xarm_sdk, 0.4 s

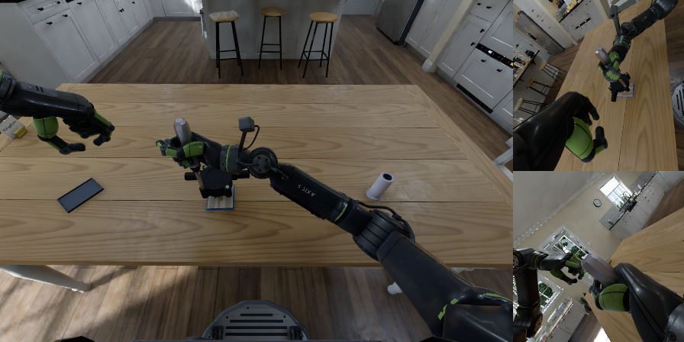R 397 210 264, -49 87 -1, 87 49 4, 0, tips 34 65 102, 20 41 66, 5 39 66, -9 34 62, -22 33 59. L 401 333 290, -2 6 -100, -65 76 6, 5, tips 17 -33 107, 18 -62 108, 6 -43 74, -10 -40 66, -21 -39 60. Base. Head 0 50. Camera 98 3 580, 64 0 -77, 0 -100 0
right.set_servo_cartesian([397.5, 209.5, 263.8, 103.5, -87.4, -163.9])
right.set_gripper_position(0)
right.move_thumb(34.4, 65.4, 101.6)
right.move_index(20.1, 40.8, 65.9)
right.move_middle(5.4, 39.3, 66.2)
right.move_ring(-9.4, 33.8, 61.8)
right.move_little(-22.4, 32.7, 58.7)
left.set_servo_cartesian([401.1, 333.0, 290.3, 176.3, 1.4, -139.7])
left.set_gripper_position(41)
left.move_thumb(17.4, -32.8, 106.5)
left.move_index(18.0, -61.6, 108.3)
left.move_middle(5.9, -43.3, 73.6)
left.move_ring(-10.0, -39.9, 65.7)
left.move_little(-21.5, -38.9, 59.8)
base.move(0.0, 0.0, 0.0)
head.move(0.0, 49.9)

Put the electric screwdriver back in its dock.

right.set_servo_cartesian([397.6, 207.7, 288.1, 99.6, -87.2, -160.2])
right.move_thumb(33.6, 68.1, 99.6)
right.move_index(20.5, 45.6, 56.7)
right.move_middle(5.7, 44.8, 55.2)
right.move_ring(-10.6, 44.7, 54.7)
right.move_little(-22.1, 40.6, 50.5)
left.set_servo_cartesian([401.8, 333.1, 290.0, 176.3, 1.4, -139.7])
left.move_thumb(18.2, -32.3, 106.9)
left.move_index(17.9, -61.1, 108.1)
left.move_middle(5.8, -43.5, 73.9)
left.move_ring(-10.0, -39.9, 65.8)
left.move_little(-21.3, -38.9, 59.8)
base.move(0.0, 0.1, 0.0)
